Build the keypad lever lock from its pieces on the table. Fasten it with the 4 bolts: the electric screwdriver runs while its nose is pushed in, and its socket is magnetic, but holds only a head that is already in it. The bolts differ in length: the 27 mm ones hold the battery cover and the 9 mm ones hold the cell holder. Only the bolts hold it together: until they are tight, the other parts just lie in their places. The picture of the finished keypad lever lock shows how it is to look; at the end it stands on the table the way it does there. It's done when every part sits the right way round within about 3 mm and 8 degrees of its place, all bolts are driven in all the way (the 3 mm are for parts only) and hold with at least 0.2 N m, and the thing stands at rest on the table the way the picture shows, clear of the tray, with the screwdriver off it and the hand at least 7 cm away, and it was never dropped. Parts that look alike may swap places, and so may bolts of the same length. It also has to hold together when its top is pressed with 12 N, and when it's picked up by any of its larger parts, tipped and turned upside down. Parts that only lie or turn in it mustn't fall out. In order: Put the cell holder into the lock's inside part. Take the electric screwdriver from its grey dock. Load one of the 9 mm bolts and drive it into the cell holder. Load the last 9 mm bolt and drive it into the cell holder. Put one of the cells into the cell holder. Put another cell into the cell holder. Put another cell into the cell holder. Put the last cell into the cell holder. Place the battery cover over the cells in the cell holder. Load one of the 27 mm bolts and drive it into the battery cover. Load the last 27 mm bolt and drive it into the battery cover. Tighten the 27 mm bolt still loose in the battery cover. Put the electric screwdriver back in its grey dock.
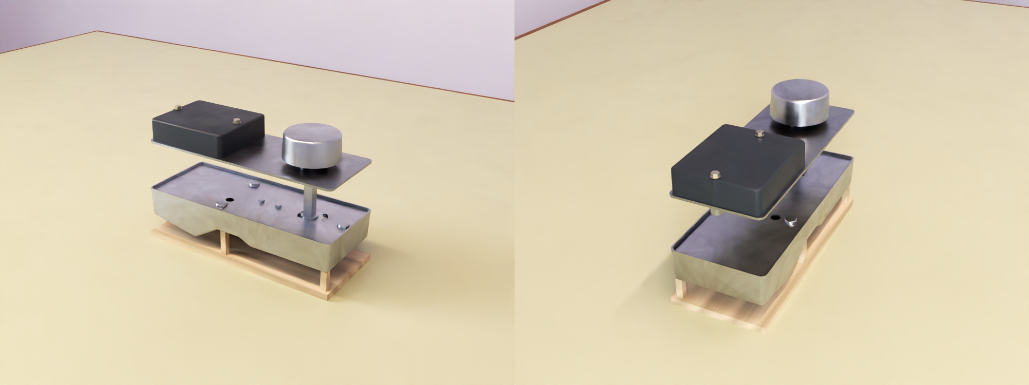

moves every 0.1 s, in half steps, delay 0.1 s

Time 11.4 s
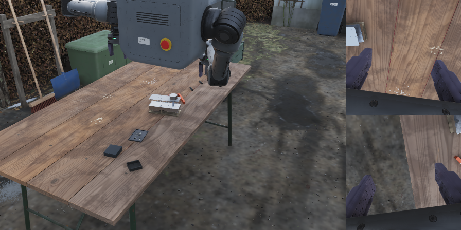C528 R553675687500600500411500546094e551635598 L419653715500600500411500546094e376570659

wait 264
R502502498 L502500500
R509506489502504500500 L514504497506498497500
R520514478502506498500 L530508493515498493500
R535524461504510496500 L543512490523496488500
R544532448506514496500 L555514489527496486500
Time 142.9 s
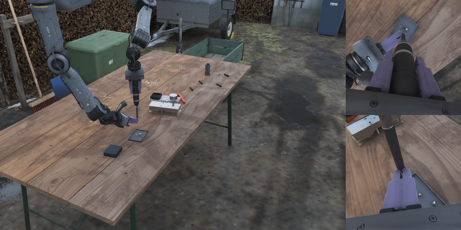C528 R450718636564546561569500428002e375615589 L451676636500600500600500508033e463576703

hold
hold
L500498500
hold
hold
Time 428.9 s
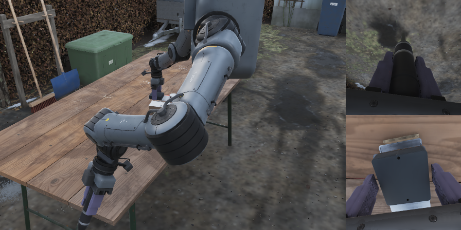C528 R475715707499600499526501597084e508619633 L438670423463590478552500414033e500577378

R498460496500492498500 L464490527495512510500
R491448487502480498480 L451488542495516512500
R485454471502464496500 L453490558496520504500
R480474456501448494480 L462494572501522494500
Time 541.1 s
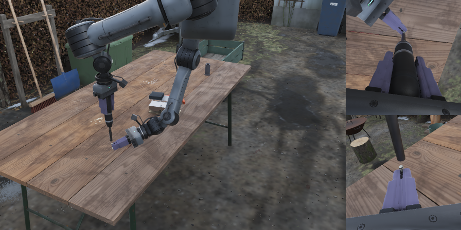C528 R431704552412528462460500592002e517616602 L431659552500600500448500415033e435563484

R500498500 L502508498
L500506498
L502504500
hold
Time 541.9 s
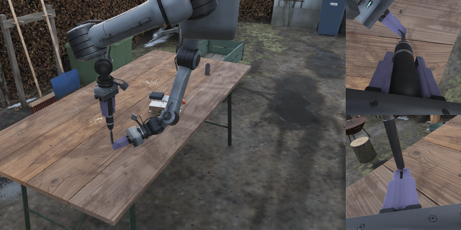C528 R432704552412528462460500592002e517616603 L431662552500600500448500415033e435565484

L498498498
hold
L500500498
L502500500
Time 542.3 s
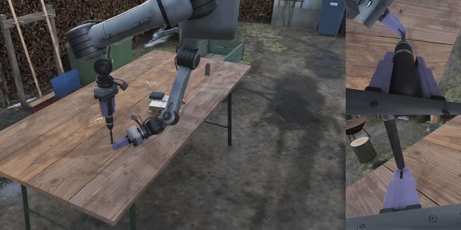C528 R432704552412528462460500592002e517616603 L431662552500600500448501415033e435564484

L504500500
L502500502
L500500504
hold
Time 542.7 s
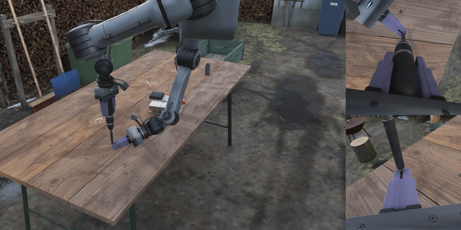C528 R432704552412528462460500592002e517616603 L431662552500600500448500415033e436565484

L498500500502500500500
hold
L498500498
hold
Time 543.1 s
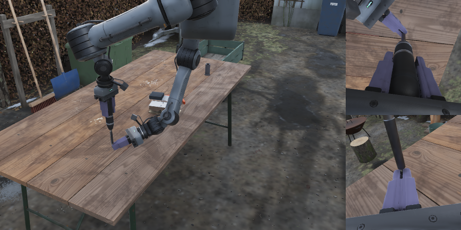C528 R432704552412528462460500592002e517616603 L431662552500600501448501415033e436565484

hold
R500498500498500502500 L500500500
hold
hold
hold
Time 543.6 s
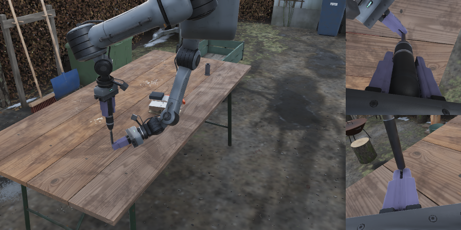C528 R431704552412528462460500592002e517616602 L431662552500600501448501415033e436565484

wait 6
L500498500
L498496498
hold
hold
L498500500
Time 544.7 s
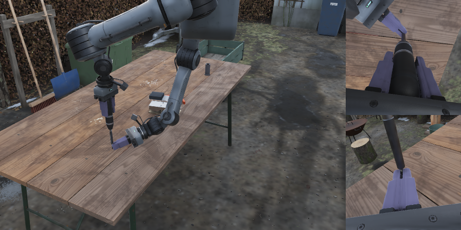C528 R431704552412527462460500592002e517616602 L431662552500600501448501415033e435564483

L500500498
L502498500
L504498502
L502498504
hold
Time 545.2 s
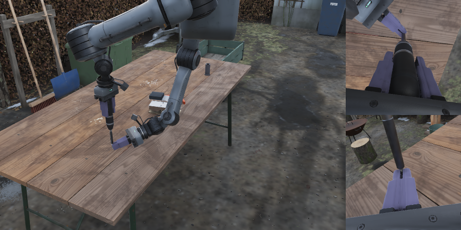C528 R432704552412527462460500592002e517616602 L431662552500600501448500415033e435565483

L498500502
L496500500
hold
hold
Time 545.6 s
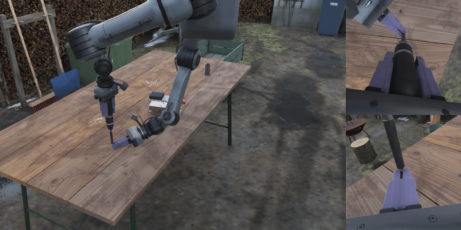C528 R432704552412528462461500592002e517616602 L431662552500600501448501415033e436565484

L500500498
hold
hold
L502500502
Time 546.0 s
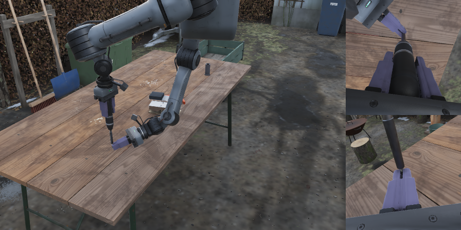C528 R432704552412528462460500592002e517616602 L431662551500600501448501415033e436565483

hold
L500500502
hold
hold
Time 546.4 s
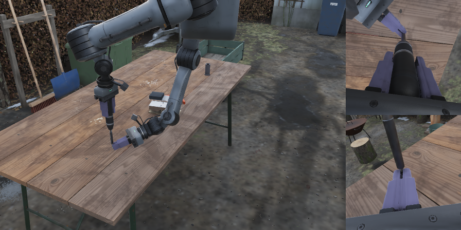C528 R432704552412528462461500592002e517616602 L431662552500600501448500415033e436565484

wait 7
L500498500
hold
L500498502500512500500
L500498502500524500500e494488504
L500500500502518500500
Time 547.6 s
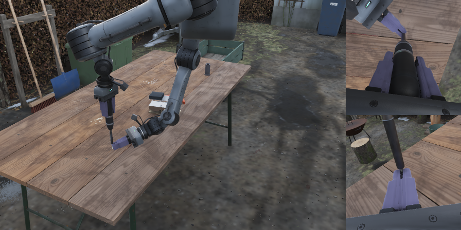C528 R432704552412527462460500592002e517616602 L431662552500600500445500417033e435564484

L500502500
L500502500500502500500
hold
hold
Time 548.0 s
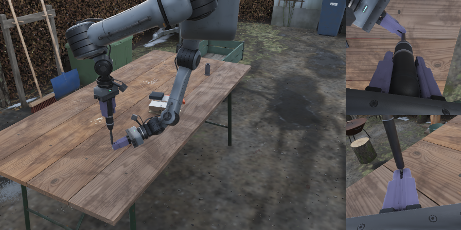C528 R432704552412528462461500592002e518616603 L431662552500600500438500422033e435563485

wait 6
L500500500
L498498500
L498496500502510498500
L500498500502524498500
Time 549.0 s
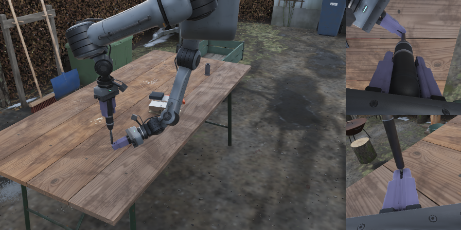C528 R432704552412528462460500592002e518616603 L431662552500600500437500422033e435563484

L500500500500520500500
L500502502500508500500
hold
hold
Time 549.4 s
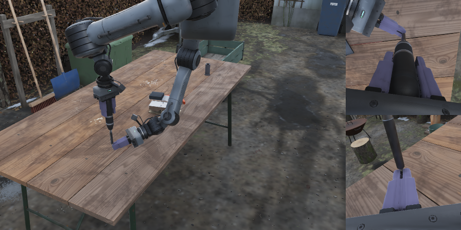C528 R432704552412528462461500592002e518616603 L431662552501600501429501430033e435562485

hold
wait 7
L500496502
L500496502500510500500
L500498502502522500500
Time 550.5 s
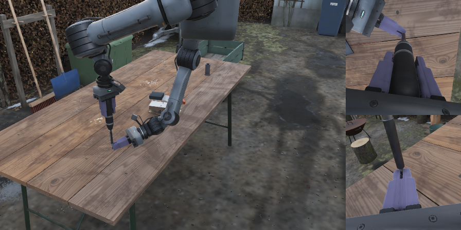C528 R431704552412527462460500592002e518616603 L431662552500600500427500432033e434562485

L500500500502520500500
L500502500
hold
hold
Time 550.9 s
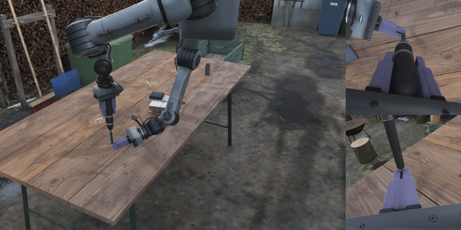C528 R432704552412528462461500592002e518616603 L431662552500600501421501439033e434562485

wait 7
L500500500
L500498500
L500496500500508500500
L500498500500520500500
L500500500502522500500
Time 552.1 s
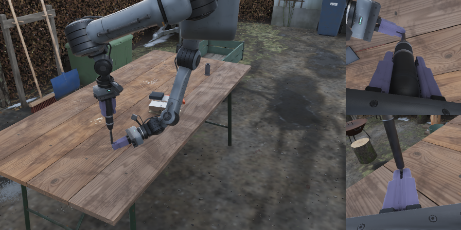C528 R431704552412527462460500592002e518616603 L431662552500600500418500442033e434561485

L500500500500512500500e498492502
L498502500
hold
hold
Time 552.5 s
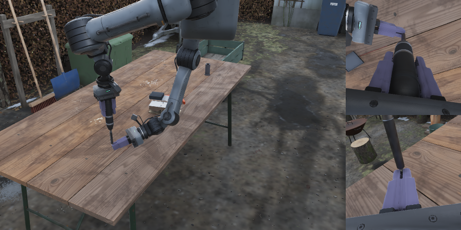C528 R432704552412528462460500592002e517616602 L431662552500600501414501449033e434560486

L500500498500500500500
L500500500
hold
hold
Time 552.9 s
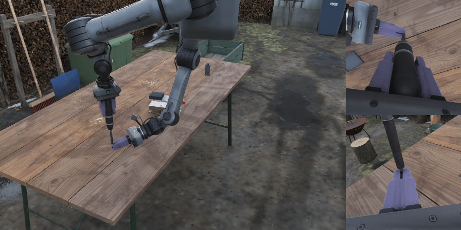C528 R432704552412528462460500592002e517616602 L431662552500600501414501449033e434560485

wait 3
L500498500
L500496500500506500500
L500496500500518500500
L500498500500522500500
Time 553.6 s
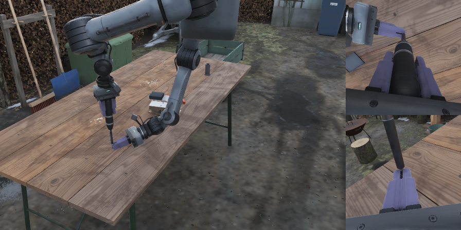C528 R431704552412527462460500592002e517616602 L431662552500600501411500454033e434560485

L500502500500514500500
L500502500
L500502500
hold
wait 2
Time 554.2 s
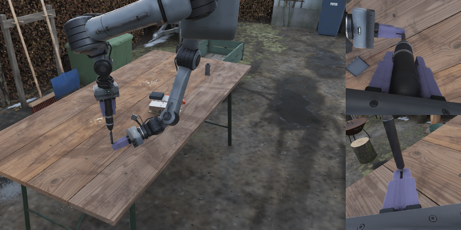C528 R432704552412528462460500592002e517616602 L431662552500600501408500460033e434559486

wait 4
L500500500
L500498500
L500496500500502500500
L500496500500512500500
L500498500500524498500
L500500500500518498500
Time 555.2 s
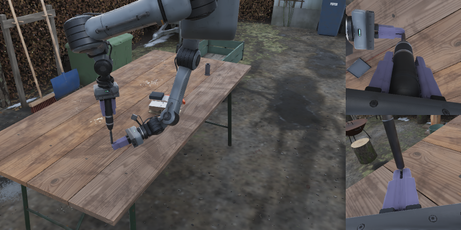C528 R431704552412527462460500592002e517616602 L431662552500600501406500466033e433559485

L500502500500506500500
L500502500500502500500
hold
L500500500
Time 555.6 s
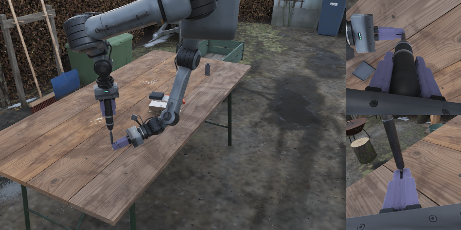C528 R432704552412528462460500592002e517616602 L431662552500600501404501472033e433559486

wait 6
L500498500
L500496500
L500496500500508500500
L500498500500522500500e497488506
L500500500500522500500
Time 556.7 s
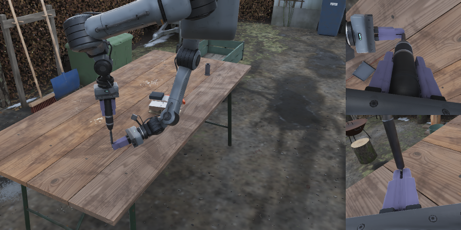C528 R431704552412527462460500592002e517616602 L431662552500600501403500474033e433558486

L500500502
L500500500
hold
hold
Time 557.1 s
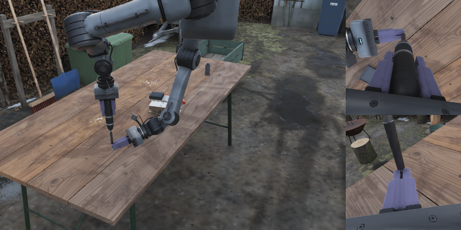C528 R432704552412527462460500592002e517616602 L432662552500600501401500483033e433557487

hold
hold
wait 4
R498502500500500500514
R498502500500500500506
